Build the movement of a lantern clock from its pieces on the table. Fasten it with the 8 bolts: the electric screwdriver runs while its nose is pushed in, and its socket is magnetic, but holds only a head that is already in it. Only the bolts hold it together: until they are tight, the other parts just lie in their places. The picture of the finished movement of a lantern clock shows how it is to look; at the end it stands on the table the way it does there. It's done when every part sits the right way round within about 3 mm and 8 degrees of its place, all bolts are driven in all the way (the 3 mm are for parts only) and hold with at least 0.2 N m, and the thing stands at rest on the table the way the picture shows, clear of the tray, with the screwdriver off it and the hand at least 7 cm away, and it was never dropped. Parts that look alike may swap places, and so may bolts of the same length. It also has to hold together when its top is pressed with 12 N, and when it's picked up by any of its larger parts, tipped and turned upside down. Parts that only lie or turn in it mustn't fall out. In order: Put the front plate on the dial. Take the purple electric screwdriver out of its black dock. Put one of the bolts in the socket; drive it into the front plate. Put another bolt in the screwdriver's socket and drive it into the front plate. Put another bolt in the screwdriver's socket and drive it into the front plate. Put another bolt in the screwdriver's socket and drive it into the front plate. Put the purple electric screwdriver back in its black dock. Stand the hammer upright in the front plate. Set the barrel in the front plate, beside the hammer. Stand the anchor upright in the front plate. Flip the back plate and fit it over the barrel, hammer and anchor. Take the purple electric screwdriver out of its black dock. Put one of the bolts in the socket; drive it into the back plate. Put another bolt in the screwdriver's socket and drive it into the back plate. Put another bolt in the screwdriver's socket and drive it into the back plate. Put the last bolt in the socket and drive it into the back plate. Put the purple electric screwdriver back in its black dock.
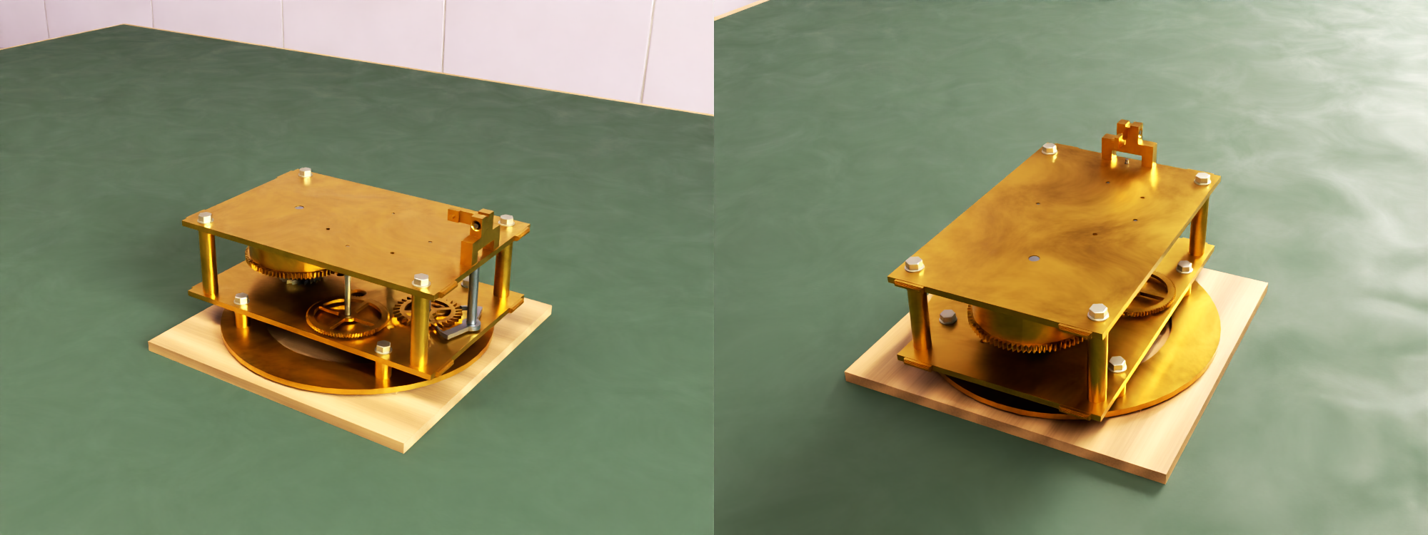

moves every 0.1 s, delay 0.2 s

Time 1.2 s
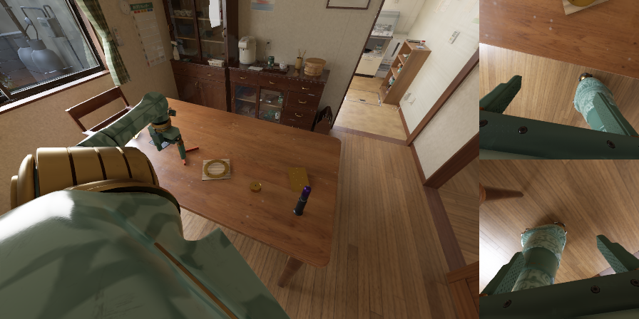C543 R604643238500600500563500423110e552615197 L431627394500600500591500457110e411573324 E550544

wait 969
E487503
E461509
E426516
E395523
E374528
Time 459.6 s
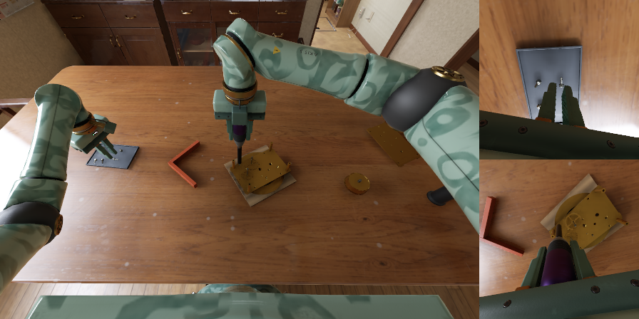C555 R500592333500600499600500498034e568543308 L392625346500600500474500404010e402587276 E500555

L501499504500467500500
L500500503500466500500e509501505
L500500503500465500503
L501499504500464500500
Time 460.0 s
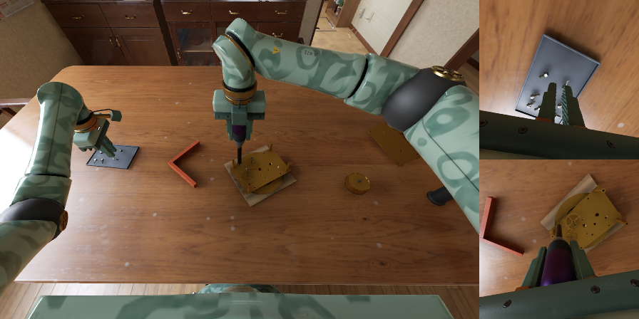C555 R500592334500600499600500498034e568543308 L392625347500600500516500401010e403587277 E500555

L500499504500465500495
L500499504500466500500
L500500503500467500500
L500500503500466501500
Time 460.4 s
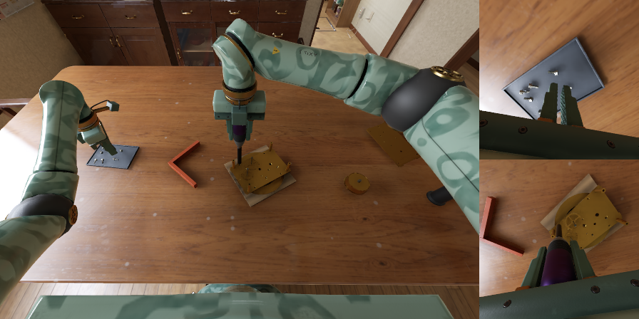C555 R500592334500600499600500498034e568543308 L392625349501600500563499423007e407587279 E500555

L500499504500466501500
L500499504500466500500
L500499503500467500500
L501500503500466500500
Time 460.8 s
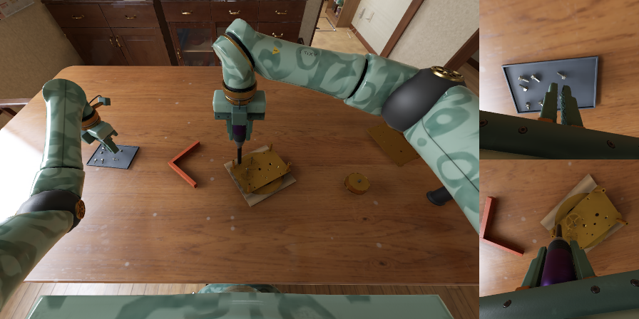C555 R500592334500600499600500498034e568543308 L392625350500600500593500463007e410587282 E500555

L500499504500465500500
L501500504500466500500
L500500503500467501500
L501499503500467501500
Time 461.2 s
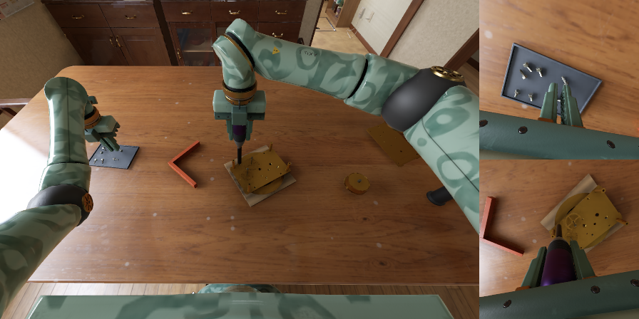C555 R500592334500600499600500498034e568543308 L393625352501600500598499518007e414586285 E500555

L501499504500467500500
L501499505500471500500
L500499505500478500500
L500499504501486500500
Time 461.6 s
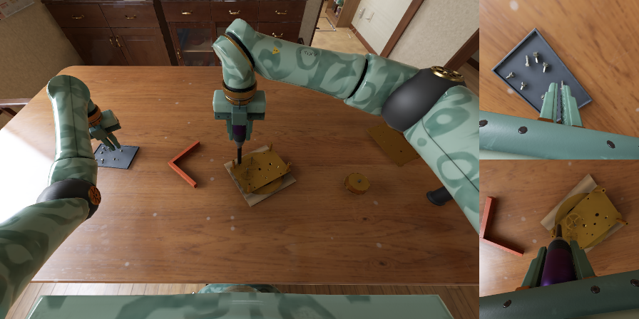C555 R500592334500600499600500498034e568543308 L393625354500600500579500561007e418585287 E500555

L500500503501492500500
hold
hold
L500499500
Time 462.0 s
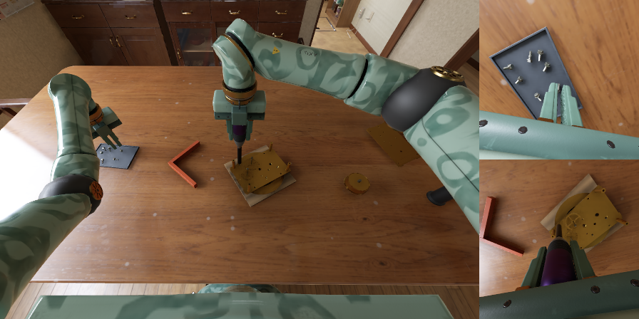C555 R500592334500600499600500498034e568543308 L393625355500600501570499572007e418584288 E500555

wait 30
R501500499
R500499499
R500497499e500503500
R500495499
R500494499
hold
